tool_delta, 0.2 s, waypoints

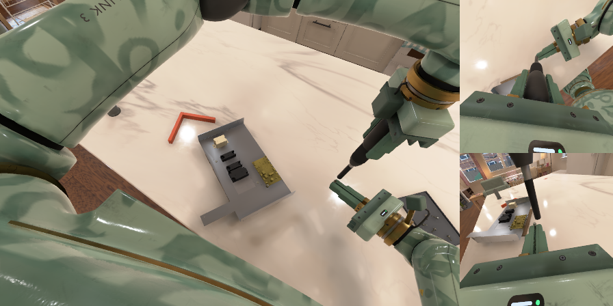R 264 488 208, -57 23 79, 81 0 58, 2. L 264 321 222, -1 100 0, -20 0 -98, 35. Base. Head 28 58. Camera 600, 0 85 53, 100 0 0

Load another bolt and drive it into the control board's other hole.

R500500499500500500498 L499500501500500500490 E500500
